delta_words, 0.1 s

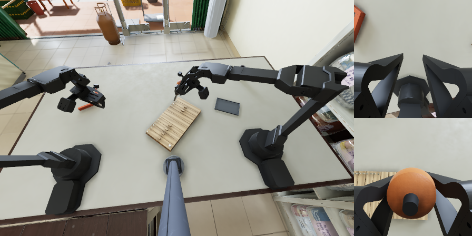R 8 494 464, -46 84 29, 53 0 85, 38. L -385 502 360, 0 100 1, 92 1 -39, 34. Head -6 60. Camera 652, 0 87 50, 100 0 0

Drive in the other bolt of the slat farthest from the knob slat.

R right 0 close 5 L right 0 tipaway 0 close 1
